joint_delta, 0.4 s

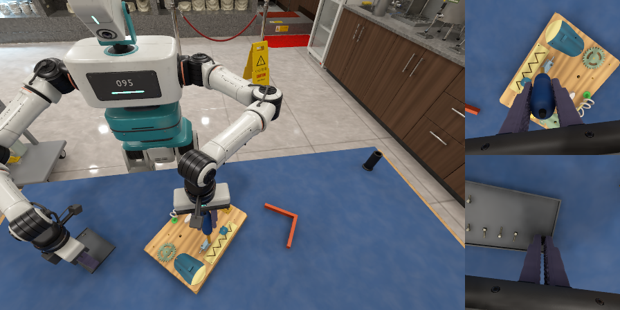R joints 66 34 -79 81 -108 76 -101, 536 -168 17, 8 12 -99, 55 82 14, 6. L joints 93 38 -90 84 -88 92 47, 530 216 183, 0 0 -100, 2 -100 0, 32. Torso joints 353. Base. Camera 801 238 768, -67 12 -73, 15 99 2

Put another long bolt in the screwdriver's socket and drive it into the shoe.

R501499500499502502499494 L498500499500498498500490 B500500500
